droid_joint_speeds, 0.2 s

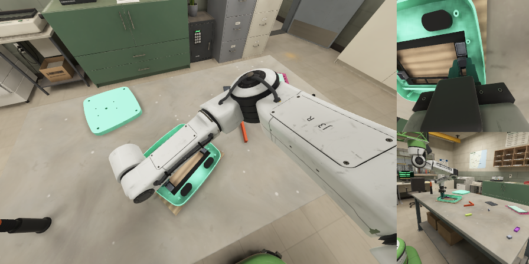R joints 10 77 -116 111 71 -81 -104, 686 254 796, -1 -17 -98, -52 84 -14, 18. Torso joints 435. Base. Head -20 56. Camera 509 171 1344, 52 -19 -83, -34 -94 0

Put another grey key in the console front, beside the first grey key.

[-0.03, -0.01, 0.02, -0.04, 0.01, 0.00, -0.01, 0.90, 0.000, 0.000, 0.000, 0.00, 0.00, 0.00]
